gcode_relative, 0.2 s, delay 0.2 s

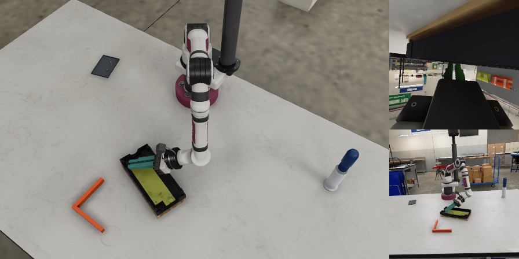R 413 20 51, 44 -80 -40, 87 49 -1, 6. Camera 766 509 1086, -47 -32 -83, -56 83 0

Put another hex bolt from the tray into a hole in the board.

G91 G1 X0.0 Y0.0 Z-0.5 A0.0 B0.0 C0.0 S0.0
